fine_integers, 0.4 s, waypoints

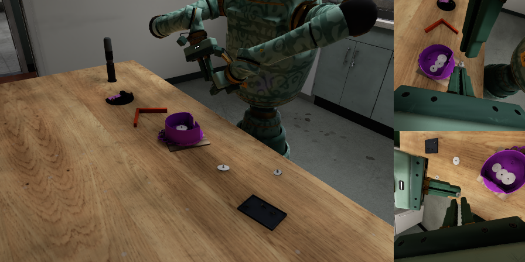R 396 85 239, 0 54 -84, 50 -73 -47, 9. L 401 124 202, 0 -71 -71, -100 0 0, 3. Base. Camera 1037 912 649, -50 -70 -52, -82 57 2
39589,8471,23937,-24963,-6742,-1931,887,40127,12425,20248,17593,-17623,7271,316,0,0,0

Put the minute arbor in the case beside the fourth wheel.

39544,9851,21929,-25173,-6788,-1808,943,40127,12426,20250,17593,-17624,7272,0,0,0,0
